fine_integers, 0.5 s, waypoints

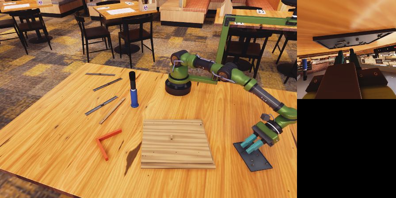R 416 384 36, 50 -63 -59, 78 62 0, 22. Camera 1059 164 720, -75 -26 -60, -31 95 -2
41642,38391,3569,9760,20207,-4993,2213

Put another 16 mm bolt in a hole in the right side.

41621,38448,2150,9482,20308,-4845,2213
